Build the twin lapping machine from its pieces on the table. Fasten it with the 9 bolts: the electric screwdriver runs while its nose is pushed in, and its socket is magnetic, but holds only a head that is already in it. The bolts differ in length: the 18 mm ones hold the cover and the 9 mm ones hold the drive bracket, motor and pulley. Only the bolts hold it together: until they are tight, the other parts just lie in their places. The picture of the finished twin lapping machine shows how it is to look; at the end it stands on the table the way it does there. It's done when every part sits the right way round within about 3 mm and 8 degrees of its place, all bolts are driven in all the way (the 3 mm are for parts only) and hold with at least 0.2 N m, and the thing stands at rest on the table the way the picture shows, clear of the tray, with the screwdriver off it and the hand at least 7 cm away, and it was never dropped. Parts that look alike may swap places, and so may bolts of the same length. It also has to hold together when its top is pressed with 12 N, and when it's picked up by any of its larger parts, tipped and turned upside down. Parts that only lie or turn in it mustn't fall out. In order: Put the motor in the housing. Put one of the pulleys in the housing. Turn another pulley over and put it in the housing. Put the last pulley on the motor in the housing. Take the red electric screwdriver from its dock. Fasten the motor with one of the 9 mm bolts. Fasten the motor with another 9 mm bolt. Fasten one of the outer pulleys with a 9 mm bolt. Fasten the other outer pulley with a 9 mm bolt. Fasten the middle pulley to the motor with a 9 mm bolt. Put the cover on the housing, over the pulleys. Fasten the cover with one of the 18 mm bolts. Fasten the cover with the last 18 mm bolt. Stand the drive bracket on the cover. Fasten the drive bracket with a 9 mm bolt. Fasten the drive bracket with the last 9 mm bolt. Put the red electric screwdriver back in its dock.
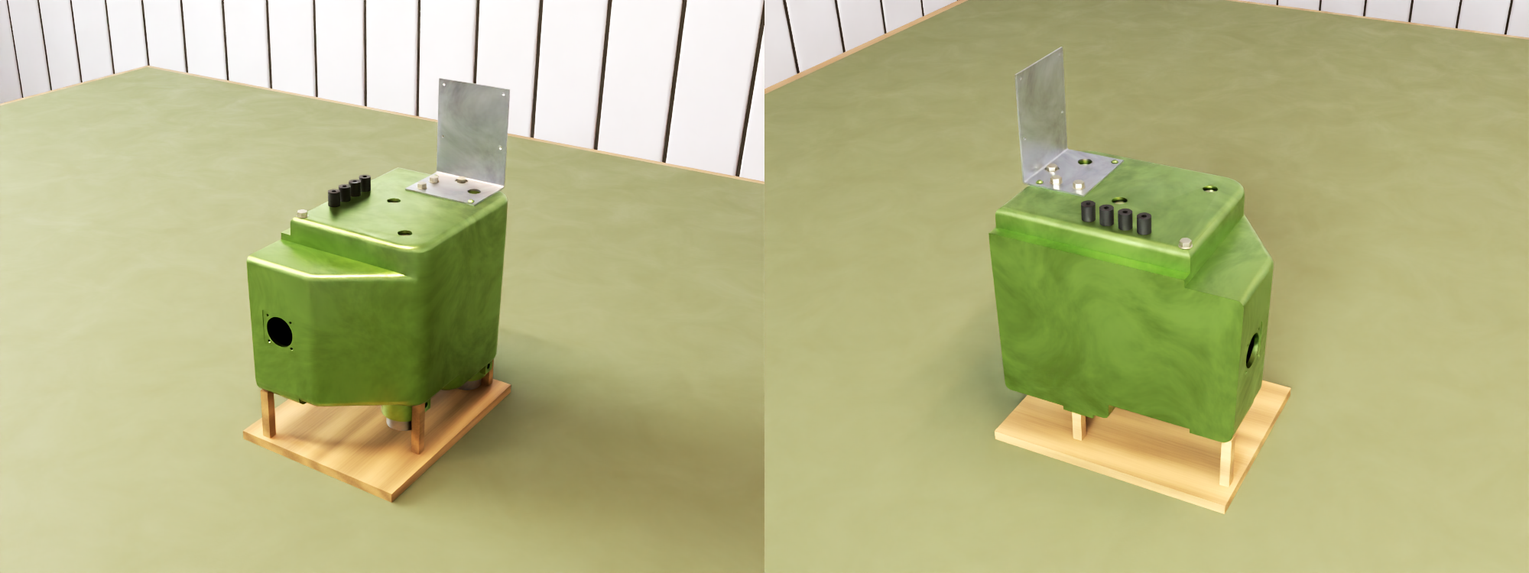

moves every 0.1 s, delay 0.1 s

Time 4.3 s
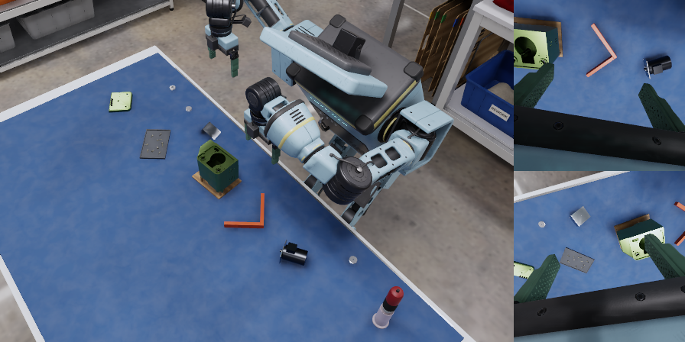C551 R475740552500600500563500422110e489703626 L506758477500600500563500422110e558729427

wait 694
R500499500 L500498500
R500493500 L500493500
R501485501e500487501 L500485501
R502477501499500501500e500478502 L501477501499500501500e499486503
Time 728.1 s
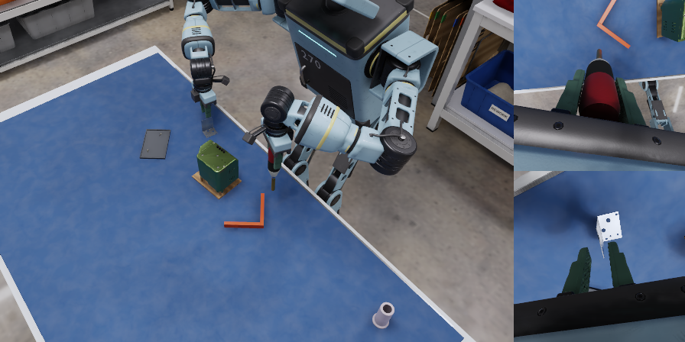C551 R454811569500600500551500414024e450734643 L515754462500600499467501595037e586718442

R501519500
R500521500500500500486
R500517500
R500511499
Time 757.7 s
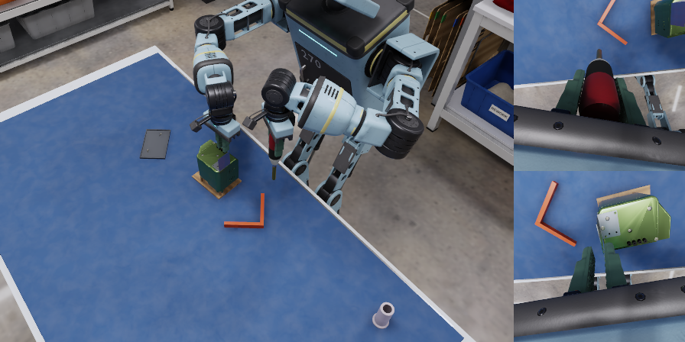C551 R476772492501600500428500569014e465721568 L515740462500600499467501595037e587704444

hold
hold
hold
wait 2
B501497500
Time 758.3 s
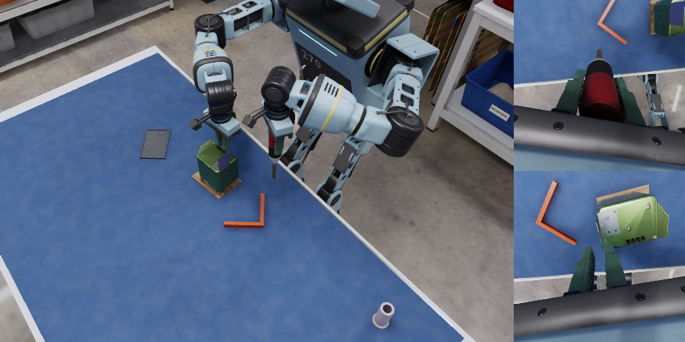C551 R476770492501600500428500569014e465720568 L515738462500600499467501595037e587703445

B502491500
B503485500
B505480500
B506476500
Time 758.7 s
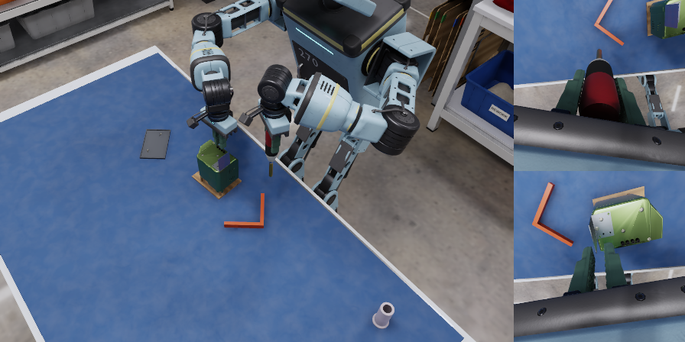C551 R473770495500600500428500569014e462720570 L511738465500600499467501595037e584703447

R499500500 B507472500
B508468499
B508466499
B508464500
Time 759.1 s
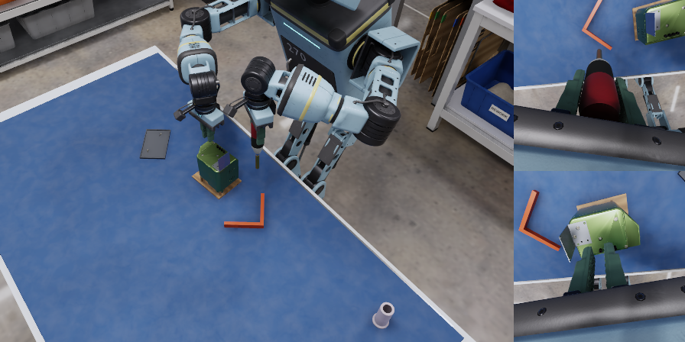C551 R463770502500600500428500569014e453720577 L501738473500600499468501595037e575703454

B509464500
B509464500
B508465500
B508467500
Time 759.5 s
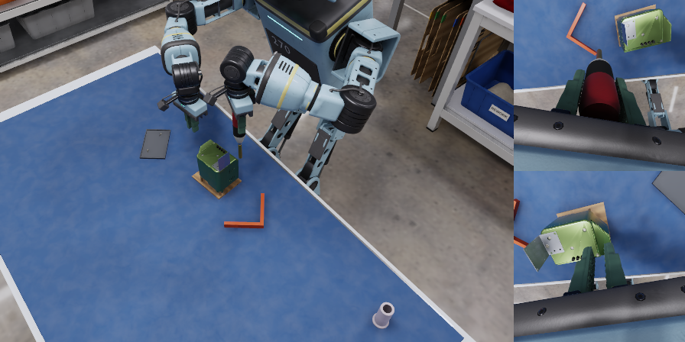C551 R450770512501600500428500569014e440720587 L488738483500600499468501595037e562703464

B507471499
B506475499
B505479500
B504483500
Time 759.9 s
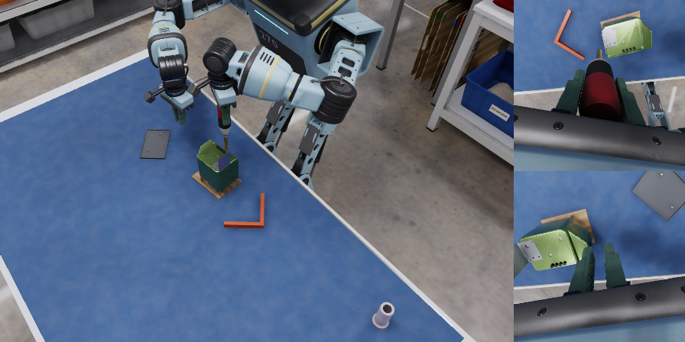C551 R439770520501600500428500570014e429720596 L478738491500600499468501595037e551703472

B503489500
B502495500
hold
hold
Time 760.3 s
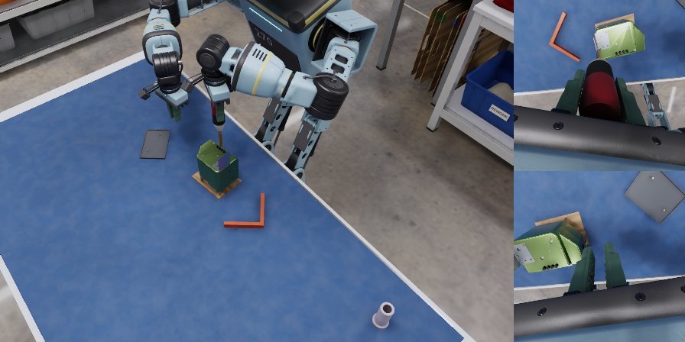C551 R436770523501600500428500570014e425720599 L474738493500600499468501595037e547703475

hold
hold
hold
hold
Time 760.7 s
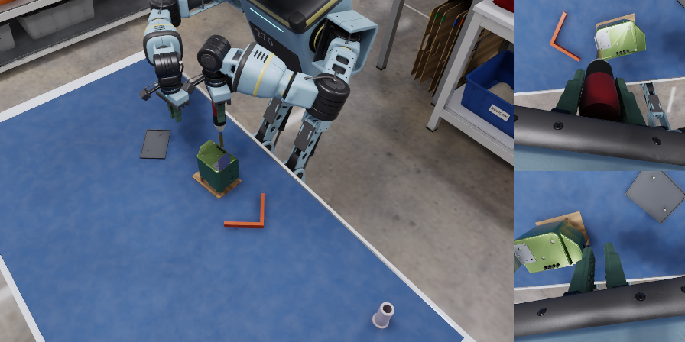C551 R436770523501600500428500570014e425720599 L474738493500600499468501595037e547703475

hold
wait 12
R500501501500498500500
R499503502500496500500
R497505504500492500500
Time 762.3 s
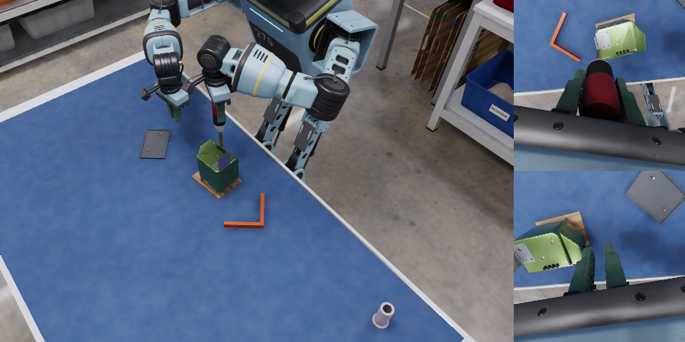C551 R436770523501600500427500569014e425720599 L474738493500600499468501595037e547703475

R496508505500487500500
R495509506500483500500
R495510507500482500500
R494510508500481500500
